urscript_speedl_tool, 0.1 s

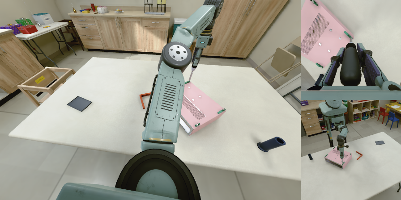R 286 313 598, 4 100 -2, 31 1 95, 32. Base. Camera 575, 0 75 66, 100 0 0

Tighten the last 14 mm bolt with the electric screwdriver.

speedl(in_tool([-0.002, -0.004, 0.013, 0.00, 0.00, 0.00]), a=5)
rq_move(255)
set_base([0.000, 0.000, 0.00])
